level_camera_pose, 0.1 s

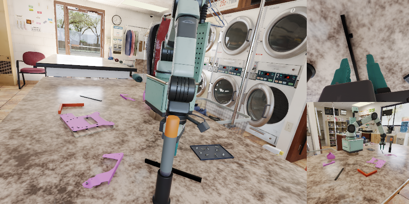R 89 317 483, 0 100 1, 39 0 92, 32. Camera 371, 3 28 96, 99 -10 0
R522579371500600501539500592032

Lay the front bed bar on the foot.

R522585371500600500539500592032
